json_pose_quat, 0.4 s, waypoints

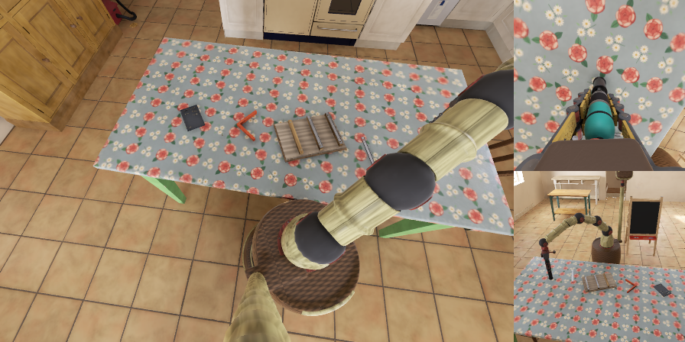R 271 -722 919, 0 -1 -100, -100 9 0, 34. Base. Camera 31 163 1624, 38 -12 -91, -31 -95 0
{"arm": {"position": [0.271, -0.722, 0.919], "rotation": [0.004, 0.675, -0.738, 0.002], "gripper": 0.034}, "base": [0.000, 0.000, 0.000]}

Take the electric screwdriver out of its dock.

{"arm": {"position": [0.270, -0.723, 0.968], "gripper": 0.000}}
